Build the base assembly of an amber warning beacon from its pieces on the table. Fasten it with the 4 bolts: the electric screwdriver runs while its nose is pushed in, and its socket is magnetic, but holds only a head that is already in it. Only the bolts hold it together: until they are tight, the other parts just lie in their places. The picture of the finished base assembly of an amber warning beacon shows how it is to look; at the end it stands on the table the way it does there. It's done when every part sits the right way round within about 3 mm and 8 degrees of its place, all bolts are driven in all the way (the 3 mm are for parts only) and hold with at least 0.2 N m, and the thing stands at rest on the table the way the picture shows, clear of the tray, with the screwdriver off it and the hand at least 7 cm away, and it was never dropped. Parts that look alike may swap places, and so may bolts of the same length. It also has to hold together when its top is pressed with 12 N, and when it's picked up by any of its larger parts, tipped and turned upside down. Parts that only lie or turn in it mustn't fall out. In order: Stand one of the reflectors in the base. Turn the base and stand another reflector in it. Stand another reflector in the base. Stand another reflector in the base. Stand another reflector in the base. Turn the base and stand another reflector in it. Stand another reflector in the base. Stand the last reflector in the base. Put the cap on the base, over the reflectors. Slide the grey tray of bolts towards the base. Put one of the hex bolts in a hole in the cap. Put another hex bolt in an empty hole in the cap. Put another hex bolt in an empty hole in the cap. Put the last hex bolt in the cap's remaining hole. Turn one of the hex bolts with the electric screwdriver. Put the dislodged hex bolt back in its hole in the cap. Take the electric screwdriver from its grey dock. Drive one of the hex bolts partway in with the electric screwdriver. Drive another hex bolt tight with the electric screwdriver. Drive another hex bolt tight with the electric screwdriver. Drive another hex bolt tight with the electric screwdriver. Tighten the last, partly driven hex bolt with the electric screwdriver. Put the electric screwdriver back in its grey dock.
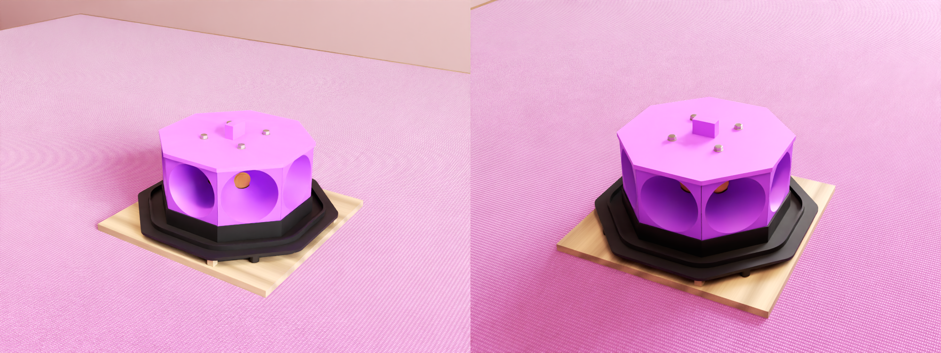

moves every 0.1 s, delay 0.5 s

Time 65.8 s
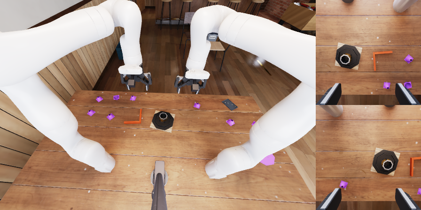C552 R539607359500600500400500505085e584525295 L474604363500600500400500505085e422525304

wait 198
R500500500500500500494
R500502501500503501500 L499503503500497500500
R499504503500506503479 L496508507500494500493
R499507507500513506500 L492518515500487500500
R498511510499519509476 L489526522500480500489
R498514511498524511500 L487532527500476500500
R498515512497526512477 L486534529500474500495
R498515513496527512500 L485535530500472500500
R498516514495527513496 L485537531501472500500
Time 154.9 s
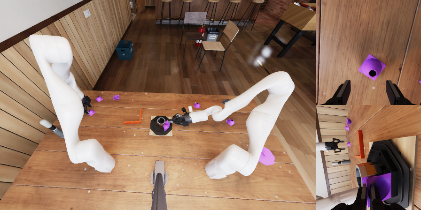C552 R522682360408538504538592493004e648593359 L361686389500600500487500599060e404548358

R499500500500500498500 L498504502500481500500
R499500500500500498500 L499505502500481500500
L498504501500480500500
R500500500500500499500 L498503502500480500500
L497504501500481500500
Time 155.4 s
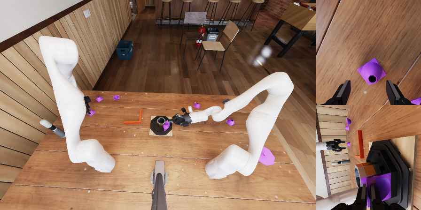C552 R521683360408538504538592493004e648593360 L360689390500600500452500588060e406552362

L499505501500483500500
L499506501500485500500
L500507501500490500500e504509509
L499509500500495500500
L499509500500498500500
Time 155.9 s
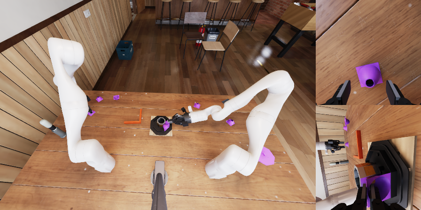C552 R521683360409541505541591493004e647591360 L359691391500600500424500565060e409555366

L499510499
L500510500
L501508500
L500505500
hold
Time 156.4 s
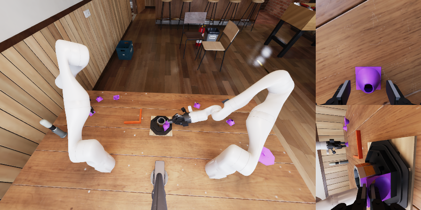C552 R521683360409541505541591493004e646591360 L359694392500600500413500549060e411559370

hold
hold
L500500500500500500482
hold
hold
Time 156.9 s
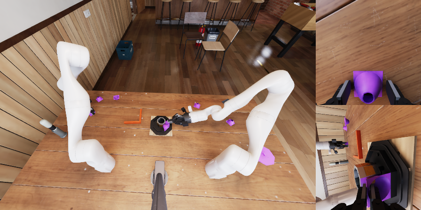C552 R521683360409541505541591493004e646591360 L359698391500600500413500549060e409562372

hold
hold
hold
L501502500500500500493
hold
L501502500500500500504
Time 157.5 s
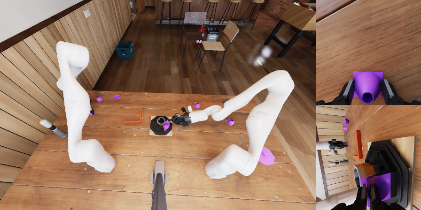C552 R521683360409541505541591493004e646591360 L359698392500600500413500549046e409561372

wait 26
R499500500500500500514
R499500500500500500510
hold
hold
hold
R501500500 L501499500
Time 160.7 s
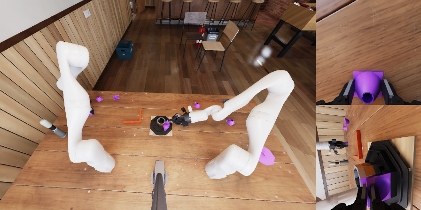C552 R521683360409541505541591493004e646591360 L359698392500600500413500549046e409561372

R502500500 L501495500
R505499500 L501486500
R507497500 L502478500
R512494501 L509476501500503498500
R517491502 L519479501499505495500
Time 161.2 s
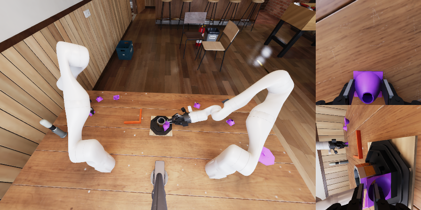C552 R521683360409541504541591493016e646591360 L359698392500600500413500549046e409561372

R518488507500500502500 L531483502499507491500
R514484514501499504504 L542488502500510488500
R508481525501499505500 L548491501501511486500
R500479533502499507500 L551491501501511485500
R495477539502499509497 L551491502502512485500
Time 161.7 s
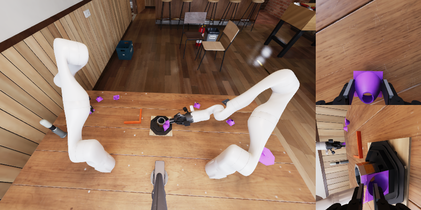C552 R525681360409541505541591493016e648588357 L361689392502600500414502551046e412557368

R493477542502499509500 L551491502503512485500
R492477542502500509500 L551491501503511485500
R491478540502500509500 L552492500504511485500
R488483533502500508500 L551491502505511485500
R484489523501500506500 L550491502505510485500
